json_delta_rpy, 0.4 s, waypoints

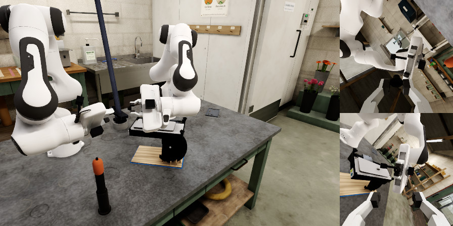R 469 -275 329, -5 100 3, 67 1 75, 56. L 469 -166 334, -45 -89 6, 58 -34 -74, 22. Camera 1133 -550 649, -69 60 -41, 65 76 2

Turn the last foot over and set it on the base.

{"right": {"position": {"x": 25.3, "y": -25.4, "z": -15.2}, "rotation": {"roll": -24.1, "pitch": -6.8, "yaw": 8.8}}, "left": {"position": {"x": -21.7, "y": 8.9, "z": -22.9}, "rotation": {"roll": 20.9, "pitch": -11.9, "yaw": -4.7}, "grip": 0.17}}
